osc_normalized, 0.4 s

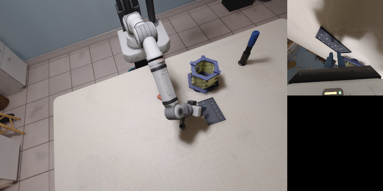R 689 216 56, -19 75 -64, -67 -57 -48, 13. Base. Camera 1062 -42 937, -53 -2 -85, 23 96 -17

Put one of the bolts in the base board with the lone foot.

[0.010, 0.003, -0.098, 0.049, 0.648, -0.628, 0.76, 0.000, 0.000, 0.000]
